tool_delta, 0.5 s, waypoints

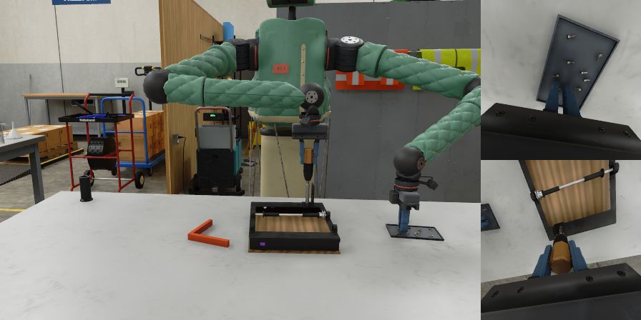R 224 273 1250, 0 100 0, -99 0 10, 31. L 504 460 1137, 0 100 0, -9 0 -100, 9. Camera 475, 0 21 98, 100 0 0

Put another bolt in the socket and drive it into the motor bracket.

R500500499500500500490 L501500501500500500491
